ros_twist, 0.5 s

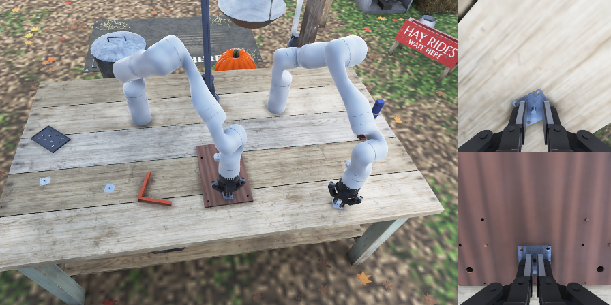R 537 13 796, 0 0 -100, -1 100 0, 4. L 630 440 788, 0 0 -100, 66 75 0, 18. Camera 1171 -114 1844, -61 12 -78, 15 99 3

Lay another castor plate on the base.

right_twist: {linear: {x: 0.000, y: 0.000, z: -0.004}, angular: {x: 0.00, y: 0.00, z: 0.00}}
right_gripper: {position: 0.000}
left_twist: {linear: {x: 0.000, y: 0.000, z: 0.000}, angular: {x: 0.00, y: 0.00, z: 0.00}}
left_gripper: {position: 0.000}
